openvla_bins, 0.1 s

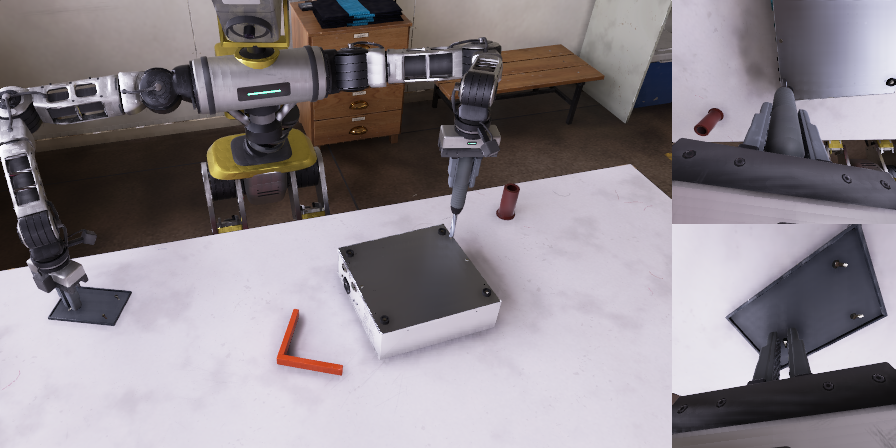R -572 169 1237, 1 76 65, 89 29 -35, 11. L 263 -91 1194, 0 76 65, -100 1 -1, 30. Base. Camera 1710, 0 -76 -65

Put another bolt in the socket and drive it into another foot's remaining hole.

127 126 124 128 128 128 25 128 128 128 128 128 128 0 128 128 128
